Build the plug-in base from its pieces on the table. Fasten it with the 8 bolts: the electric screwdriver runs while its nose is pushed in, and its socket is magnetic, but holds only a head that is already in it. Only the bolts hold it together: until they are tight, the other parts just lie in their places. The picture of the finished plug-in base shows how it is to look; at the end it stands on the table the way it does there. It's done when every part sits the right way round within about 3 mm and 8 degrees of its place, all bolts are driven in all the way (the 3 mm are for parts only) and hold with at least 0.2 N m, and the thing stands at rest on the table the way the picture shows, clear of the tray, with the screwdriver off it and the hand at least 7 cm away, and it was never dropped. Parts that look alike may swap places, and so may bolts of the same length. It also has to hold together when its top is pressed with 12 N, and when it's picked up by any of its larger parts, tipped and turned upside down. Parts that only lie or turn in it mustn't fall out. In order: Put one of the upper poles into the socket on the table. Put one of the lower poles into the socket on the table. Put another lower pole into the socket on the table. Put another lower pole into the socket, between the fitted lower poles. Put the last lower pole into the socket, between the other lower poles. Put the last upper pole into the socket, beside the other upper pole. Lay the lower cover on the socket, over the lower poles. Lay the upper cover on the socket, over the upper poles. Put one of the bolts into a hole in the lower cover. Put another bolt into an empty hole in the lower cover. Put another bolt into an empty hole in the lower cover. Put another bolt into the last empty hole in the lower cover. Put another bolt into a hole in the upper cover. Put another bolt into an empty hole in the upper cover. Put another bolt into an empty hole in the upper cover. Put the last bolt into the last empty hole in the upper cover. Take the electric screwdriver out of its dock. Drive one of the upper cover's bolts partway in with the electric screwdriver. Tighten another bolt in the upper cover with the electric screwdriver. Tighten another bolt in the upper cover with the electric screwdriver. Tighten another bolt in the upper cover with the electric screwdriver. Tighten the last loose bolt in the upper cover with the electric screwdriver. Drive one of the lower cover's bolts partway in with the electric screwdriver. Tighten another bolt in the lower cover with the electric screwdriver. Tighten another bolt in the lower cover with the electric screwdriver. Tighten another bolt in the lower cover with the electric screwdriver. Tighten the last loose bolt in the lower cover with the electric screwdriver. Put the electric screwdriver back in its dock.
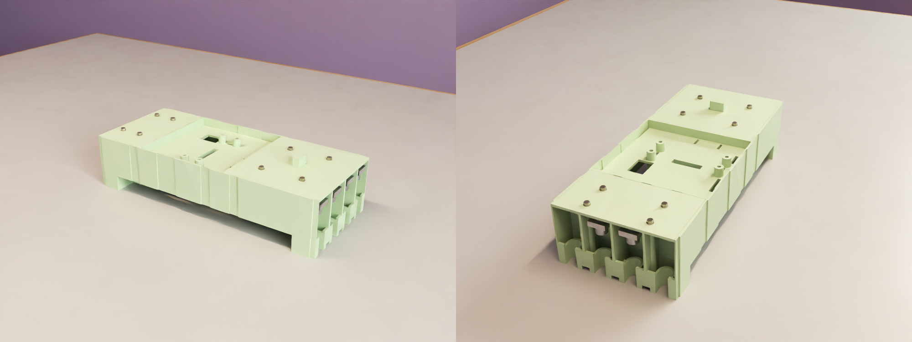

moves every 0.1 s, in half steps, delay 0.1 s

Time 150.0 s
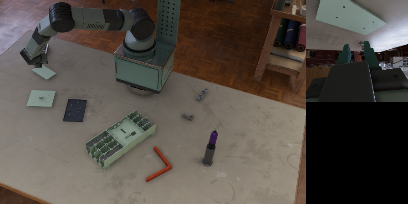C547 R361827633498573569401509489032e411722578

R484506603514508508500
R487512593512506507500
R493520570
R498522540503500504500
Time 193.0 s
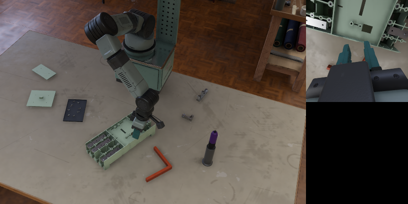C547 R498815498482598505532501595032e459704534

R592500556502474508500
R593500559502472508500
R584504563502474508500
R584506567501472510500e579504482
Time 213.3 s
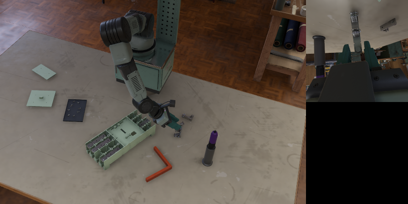C547 R542818515568572511480503598032e473704529

R507480504478468552500
R508484502479466555500
R510488503483464555500e664454559
R511492501486464554500
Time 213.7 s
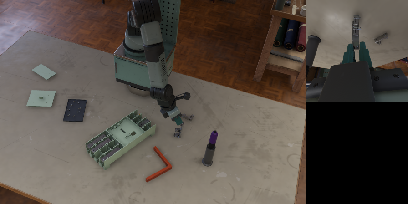C547 R543814515535593511457506590014e502687538

R511496501489462553500
R512498502491460557500
R512500502496460560500
R510500503498460561500
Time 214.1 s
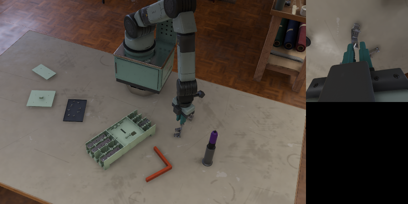C547 R545813516495600508434491575014e533685552

R510500503500460562500
R511500501505462560500
R512502502509462562500
R511504501512464561500
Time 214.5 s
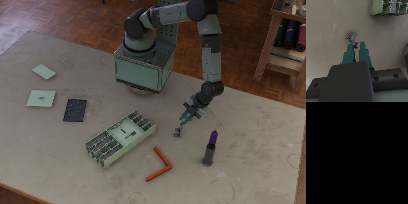C547 R547813516452588502427459554014e558697564

R510504503514468561500
R508504502518470563500
R508506502520472564500
R509510505522476563500
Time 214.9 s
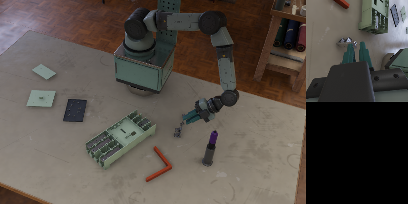C547 R550813516419559495443425532014e572716570

R507512504524480564500
R510518503525484562500
R508522502525488562500
R500522500522492556500
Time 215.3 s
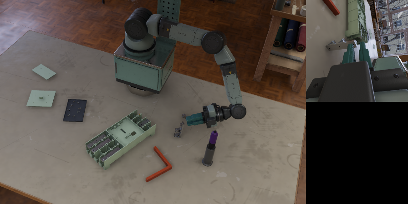C547 R552816517403520489479403512014e578742571

R493520501519494545500
R487514499511498525500
R486508497505500512500
R489504499
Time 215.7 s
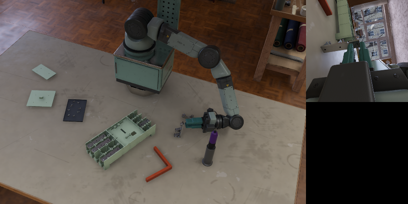C547 R550819516401495487505400501014e576762570

R496502500
hold
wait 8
R498498499
R497498498
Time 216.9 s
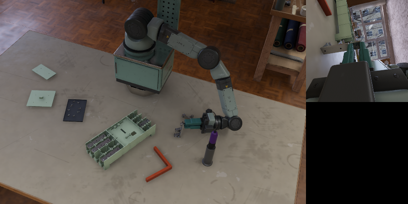C547 R549819516401494487506400501014e576763570

R495498497
R495500497
R494500499
R494498499
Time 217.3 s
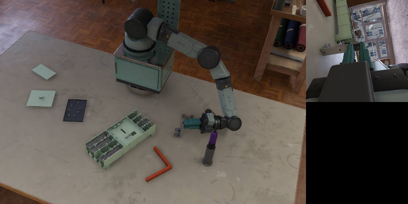C547 R548819516401494487506400501014e576762569

R494498499
hold
hold
R500500500500500500486
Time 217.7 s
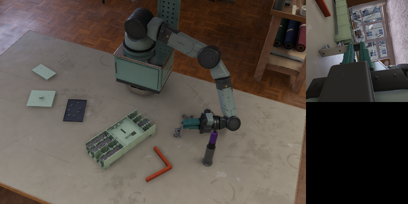C547 R547819516401494487506400501014e576762569

hold
hold
hold
hold
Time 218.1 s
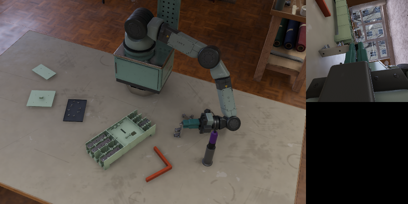C547 R547819516401494487506400501007e576762569

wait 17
R502498501
R499488497503500499500
R496472491502500497500
R481464476508500486500
R464462462514500476500
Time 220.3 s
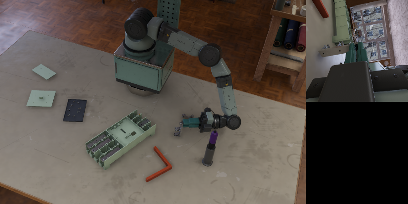C547 R547815514401496486504400499007e577759569

R444468448519498465500
R432476437522498457500
R423480432524496454500
R421484433525494452500
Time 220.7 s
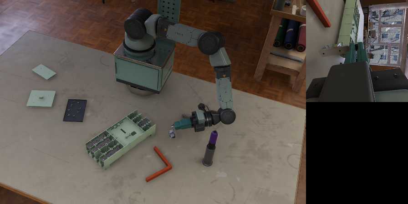C547 R535809503404524487478404485007e574737563

R415486439525492452500
R411488446524490454500
R409490449521488454500
R413492451517488457500
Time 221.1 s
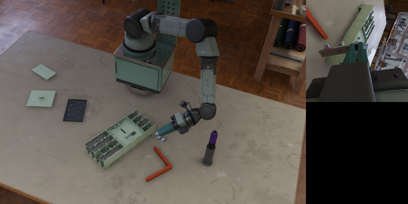C547 R516807491419557489449421466007e558714551

R408494456517488457500
R402496459517488457500
R403498464517486457500
R405500470514486458500
